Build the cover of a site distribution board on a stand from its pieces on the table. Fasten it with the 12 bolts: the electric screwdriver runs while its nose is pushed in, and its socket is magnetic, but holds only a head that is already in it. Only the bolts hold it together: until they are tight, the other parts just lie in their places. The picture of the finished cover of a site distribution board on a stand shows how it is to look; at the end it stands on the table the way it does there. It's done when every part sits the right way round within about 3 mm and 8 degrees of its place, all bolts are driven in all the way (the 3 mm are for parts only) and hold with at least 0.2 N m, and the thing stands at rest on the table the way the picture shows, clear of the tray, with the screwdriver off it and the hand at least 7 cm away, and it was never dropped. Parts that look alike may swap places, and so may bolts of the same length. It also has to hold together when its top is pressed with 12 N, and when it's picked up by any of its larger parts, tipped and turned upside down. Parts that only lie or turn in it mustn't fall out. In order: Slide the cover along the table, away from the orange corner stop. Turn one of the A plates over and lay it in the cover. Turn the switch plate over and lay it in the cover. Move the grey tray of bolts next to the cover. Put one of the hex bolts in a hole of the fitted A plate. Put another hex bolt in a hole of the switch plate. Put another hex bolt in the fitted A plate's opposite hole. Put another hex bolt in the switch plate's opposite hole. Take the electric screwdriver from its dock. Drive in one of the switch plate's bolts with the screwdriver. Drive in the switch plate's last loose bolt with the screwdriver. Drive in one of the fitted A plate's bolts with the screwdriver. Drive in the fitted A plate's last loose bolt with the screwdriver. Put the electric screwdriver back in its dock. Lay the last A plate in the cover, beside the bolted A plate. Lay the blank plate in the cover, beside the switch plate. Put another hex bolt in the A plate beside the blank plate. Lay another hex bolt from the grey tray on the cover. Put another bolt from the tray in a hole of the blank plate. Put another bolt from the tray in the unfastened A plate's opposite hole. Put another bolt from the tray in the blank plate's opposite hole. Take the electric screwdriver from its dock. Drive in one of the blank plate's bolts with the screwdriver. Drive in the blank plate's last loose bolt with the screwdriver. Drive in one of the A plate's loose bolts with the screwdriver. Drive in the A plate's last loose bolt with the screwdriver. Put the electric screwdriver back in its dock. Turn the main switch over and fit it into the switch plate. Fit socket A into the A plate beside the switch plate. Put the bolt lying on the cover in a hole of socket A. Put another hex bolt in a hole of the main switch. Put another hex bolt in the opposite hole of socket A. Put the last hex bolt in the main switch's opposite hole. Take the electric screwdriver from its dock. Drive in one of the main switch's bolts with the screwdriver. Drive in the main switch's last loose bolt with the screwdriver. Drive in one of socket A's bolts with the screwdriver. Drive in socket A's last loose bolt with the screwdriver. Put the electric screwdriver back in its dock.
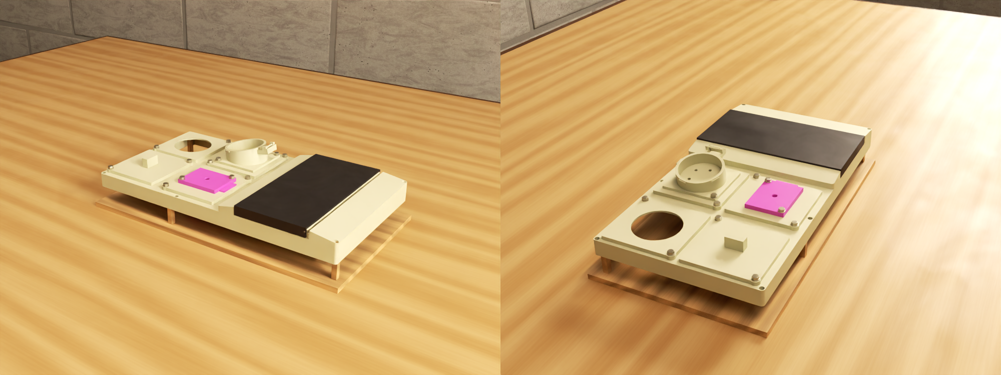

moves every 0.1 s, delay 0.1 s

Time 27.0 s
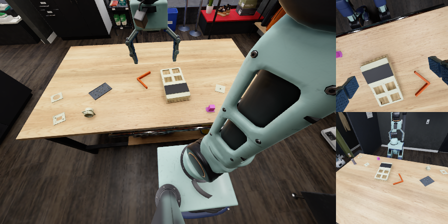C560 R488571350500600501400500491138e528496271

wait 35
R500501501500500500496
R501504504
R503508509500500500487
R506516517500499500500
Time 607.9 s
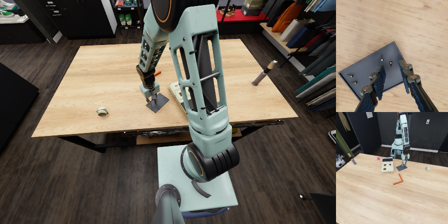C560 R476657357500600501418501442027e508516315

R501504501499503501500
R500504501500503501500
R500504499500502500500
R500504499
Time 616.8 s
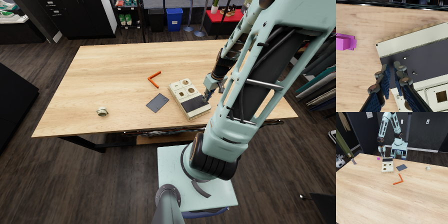C560 R561643358500600501408500461011e546505303

R522499492500536500500
R522499491500537499500
R521499491499536499500
R520500490499536500505
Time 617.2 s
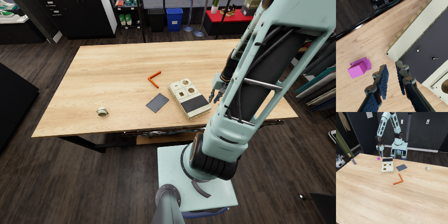C560 R573642354500600501403500523019e546505302

R517501489499536501500
R510501488498535503500
R498500486495533507500
R487500483492532512504
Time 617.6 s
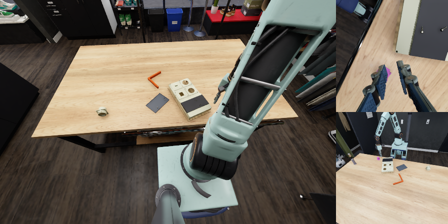C560 R579642350499600499424500565024e546506303

R478500484492531515500
R475500487493531517500
R473499497494530519500
R474499508497529520503
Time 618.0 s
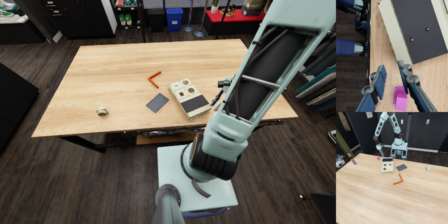C560 R572642342475597494471498596028e550507305

R475500518499529521500
R475500522501528522500
R477502525504526523500
R480503524506524525500
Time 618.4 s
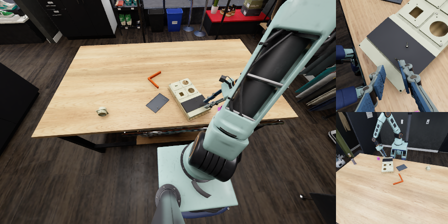C560 R560642349447584508515499599031e558512309

R485504522509519528500
R489505519512515530504
R493507511514510530500
R495507502515505528497
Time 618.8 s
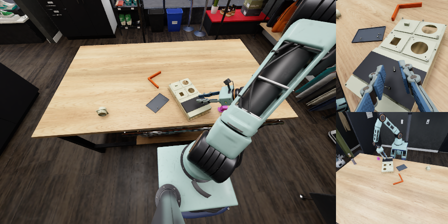C560 R553643359424555535543502590035e576525314

R497505498512502521500
R498503498508501513500
R498502498504501506500
hold
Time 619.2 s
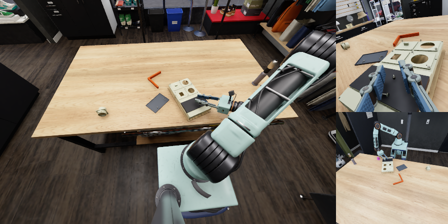C560 R551645359414522546547501588032e594545315

R500500500500500500500
R500500500
hold
hold
